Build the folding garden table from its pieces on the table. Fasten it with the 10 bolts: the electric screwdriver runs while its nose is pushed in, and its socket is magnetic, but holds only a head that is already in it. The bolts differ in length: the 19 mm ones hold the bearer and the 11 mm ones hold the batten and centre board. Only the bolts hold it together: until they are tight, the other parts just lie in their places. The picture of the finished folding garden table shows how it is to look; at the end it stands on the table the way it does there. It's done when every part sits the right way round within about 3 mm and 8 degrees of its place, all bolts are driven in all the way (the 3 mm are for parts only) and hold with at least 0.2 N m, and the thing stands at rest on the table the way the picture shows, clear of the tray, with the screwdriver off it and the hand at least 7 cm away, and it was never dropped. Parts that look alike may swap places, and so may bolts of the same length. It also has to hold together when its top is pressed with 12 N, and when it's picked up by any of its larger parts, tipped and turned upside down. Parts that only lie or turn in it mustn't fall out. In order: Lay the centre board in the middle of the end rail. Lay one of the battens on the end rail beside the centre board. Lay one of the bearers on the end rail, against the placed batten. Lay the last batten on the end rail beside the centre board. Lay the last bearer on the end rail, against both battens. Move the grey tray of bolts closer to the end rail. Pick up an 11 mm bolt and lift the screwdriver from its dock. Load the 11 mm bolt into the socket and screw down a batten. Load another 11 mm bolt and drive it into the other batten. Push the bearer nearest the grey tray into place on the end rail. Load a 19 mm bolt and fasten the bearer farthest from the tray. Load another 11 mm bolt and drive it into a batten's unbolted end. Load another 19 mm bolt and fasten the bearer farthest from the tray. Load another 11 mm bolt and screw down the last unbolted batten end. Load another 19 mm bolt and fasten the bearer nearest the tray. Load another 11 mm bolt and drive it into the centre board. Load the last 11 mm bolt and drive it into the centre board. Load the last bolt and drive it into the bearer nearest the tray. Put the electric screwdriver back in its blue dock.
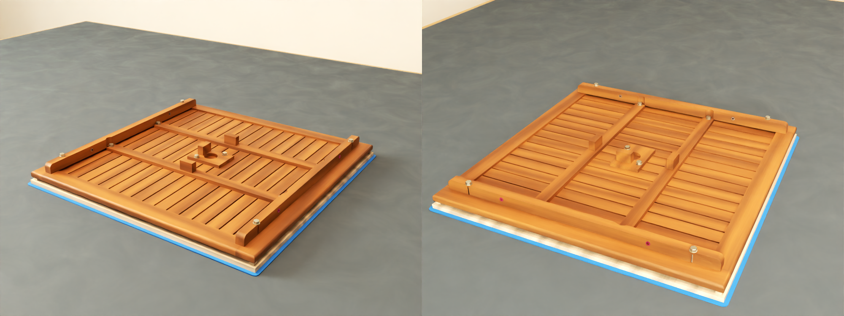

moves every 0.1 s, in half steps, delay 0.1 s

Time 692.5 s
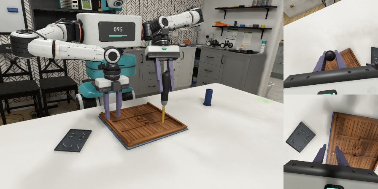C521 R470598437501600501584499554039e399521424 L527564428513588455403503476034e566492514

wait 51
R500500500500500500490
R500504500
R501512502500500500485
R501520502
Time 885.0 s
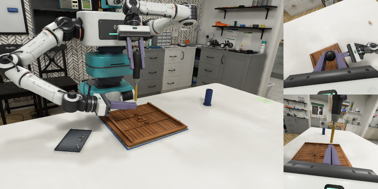C521 R495586447590519539539500408001e369546442 L498547444515588455404502471034e556489505

hold
R502496499
R502498504
hold
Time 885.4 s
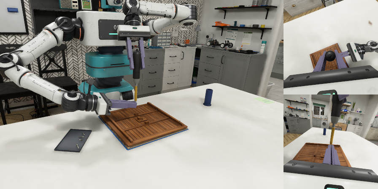C521 R495584447590519540541500409001e370545441 L498547444515588455404502471034e556489505

R499498503
R497498499
R499496498
R501496497500504500500
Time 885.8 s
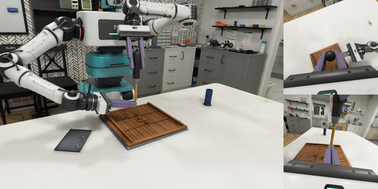C521 R495584447590519540541500409001e369545441 L498546444515588455404502471034e556489505

R500496500500514500500
R500496500500520500500
R500496500501522497500
R499498498501518497500
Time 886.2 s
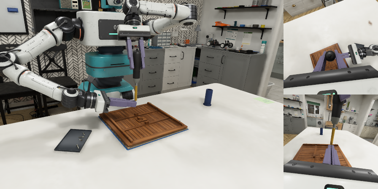C521 R495584447593519530530500405001e366544443 L498546444515588455404502471034e556489505

R499498498500510500500
hold
hold
L500500500502500499500
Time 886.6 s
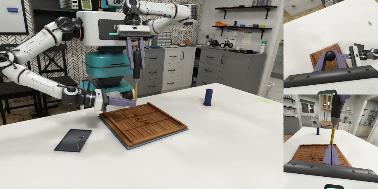C521 R495584447595520523524500403001e363544445 L498546444515588454404502471034e556489505

hold
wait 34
R500500500500500500514
R500500500500500500512
hold
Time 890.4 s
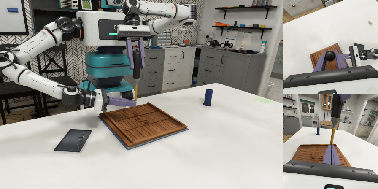C521 R495584447595520524524499403001e363544445 L498546444515588455404502471034e555489504

hold
R496502500
R490500498
R481500494501500502500
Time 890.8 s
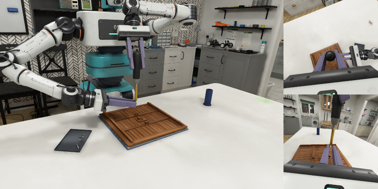C521 R495584447595519524524500403013e363544445 L498547444516588455404502471034e555489504

R468502490499500507500
R452506486497500520500 L505500504500498500500
R438512480495502534500 L515504508500492500500
R431514475496502545500 L527512513500486500500
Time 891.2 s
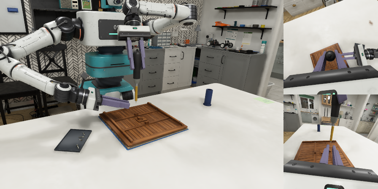C521 R486584444593530523524501403013e358538445 L499547444516588455405502470034e556489505

R432518472494502550500 L539518518503482501500
R434520471492504551500 L548520523503478501500
R427524468493506557500 L563526531503470501500
R413530461492508567500e505460488 L582534541503462501500
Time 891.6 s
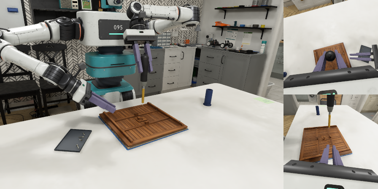C521 R471588438575563518520504402013e353521444 L508551449522589459410502456034e559491507

R407534455489508571500 L593536545500458500500
R405536454487508572500 L595534546499458498500
R407540458485510568500 L584534542501462497500
R416542462486510561500 L574538539501464497500
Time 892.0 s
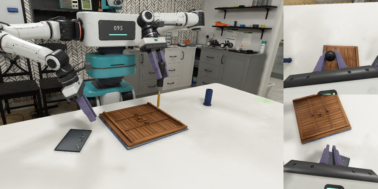C521 R451596429535594508511504401013e356515441 L527559459534588468428502430034e568495516

R434540471490506550500 L556538530499472498500
R452538482492504538500 L538534521499482498500
R471532492496502522500 L520526512500490500500
R487524497 L507516505
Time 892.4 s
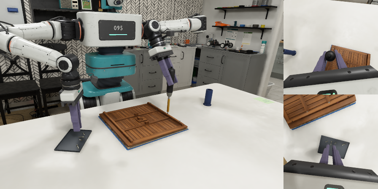C521 R438604423502600499506499400013e365515435 L538568464540588474442503418034e573500521

R496514500499500503500 L499510503
hold
R501500502
hold
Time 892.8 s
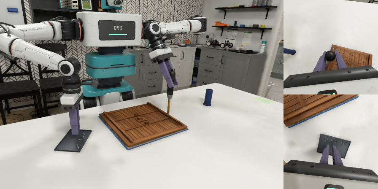C521 R436607423500600499505499400013e366516434 L538570465540588475443502418034e574501522

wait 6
L500498500
hold
hold
hold
hold
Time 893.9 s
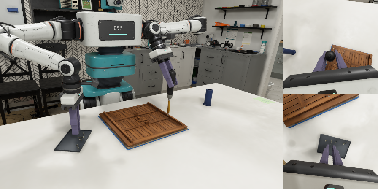C521 R437607423500600499505499400013e366516434 L538570464540588475443502418034e574501522

hold
hold
hold
hold
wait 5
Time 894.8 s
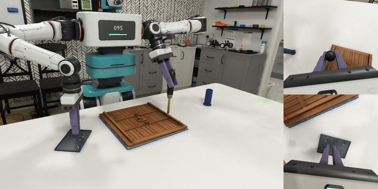C521 R437607423500600499505499400013e366516434 L538570465540588475443502418034e574501522

hold
hold
hold
hold
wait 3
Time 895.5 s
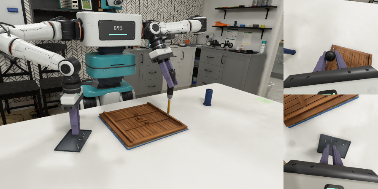C521 R437607423500600499505499400013e366516434 L538570465540588475443502418034e574501522

hold
hold
hold
hold
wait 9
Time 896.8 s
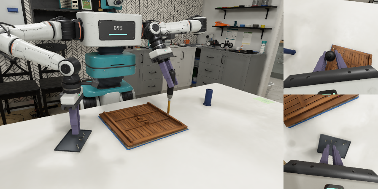C521 R437607423500600499505499400013e366516434 L538570465540588475443502418034e574501522

hold
hold
hold
hold
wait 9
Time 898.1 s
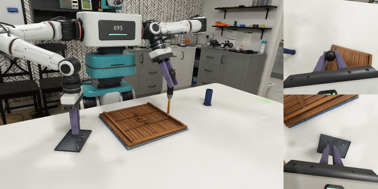C521 R437607423500600499505499400013e366516434 L538570465540588475443502418034e574501522

hold
hold
hold
hold
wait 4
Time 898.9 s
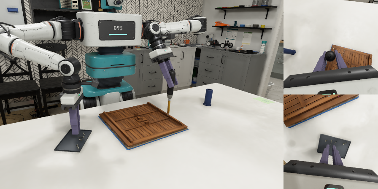C521 R437607423500600499505499400013e366516434 L538570465540588475443502418034e574501522

hold
hold
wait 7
R500500500500500500496
R502502499500502500500 L500502500
